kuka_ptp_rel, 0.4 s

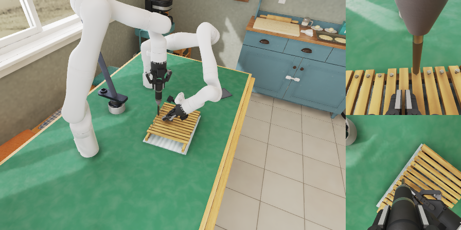R joints 30 21 -38 95 14 69 58, 277 17 261, 0 0 -100, 77 64 0, 36. L joints 11 65 -39 78 1 77 137, 334 -2 71, -70 -12 -70, -8 99 -10, 4. Camera 678 -801 889, -26 69 -67, 92 40 5

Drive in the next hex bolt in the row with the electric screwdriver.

R: PTP_REL {A1 0.05, A2 0.14, A3 0.05, A4 0.37, A5 0.12, A6 -0.48, A7 -0.13}
R: GRIP(25.9)
L: GRIP(6.9)
